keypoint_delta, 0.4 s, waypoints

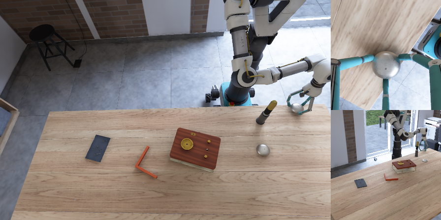R 680 1029 566, 0 100 -10, 2 10 100, 66, tips 0 -39 199, 35 20 199, -35 20 200. Base. Camera 1808, -8 86 50, 100 9 0

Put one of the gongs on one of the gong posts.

R499493452502508530501495502t500504500i492496499m509496499 B500500500
